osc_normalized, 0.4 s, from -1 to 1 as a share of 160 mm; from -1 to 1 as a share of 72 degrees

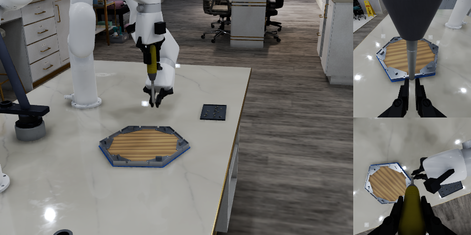R 409 160 266, 0 0 -100, 44 90 0, 34. L 408 189 93, -1 -85 -52, -100 0 0, 12. Camera 814 -1153 620, -22 89 -39, 97 23 -2

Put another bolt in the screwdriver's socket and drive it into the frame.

[0.028, -0.115, 0.005, -0.003, 0.001, 0.027, 0.99, 0.069, 0.320, -0.005, 0.057, 0.048, 0.027, 0.73]
